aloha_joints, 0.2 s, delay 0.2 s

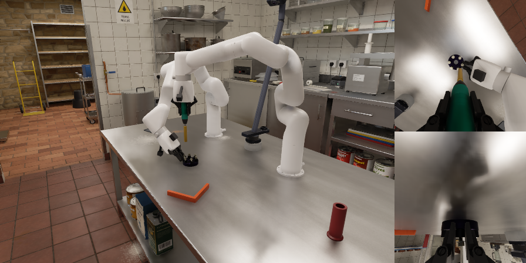R joints 2 32 17 115 38 57 43, 455 -66 35, -42 54 -73, -79 -61 0, 16. L joints 22 11 25 95 -5 75 97, 434 -42 285, -1 1 -100, 76 -65 -1, 33. Camera 1022 1076 584, -48 -82 -31, -86 51 -2
[0.385, 0.190, 0.441, 1.662, -0.080, 1.316, 1.700, 0.37, 0.031, 0.557, 0.304, 2.007, 0.656, 0.997, 0.752, 0.18]

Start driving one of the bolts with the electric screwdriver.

[0.405, 0.248, 0.437, 1.729, -0.109, 1.194, 1.742, 0.00, 0.031, 0.557, 0.304, 2.007, 0.656, 0.997, 0.752, 0.00]
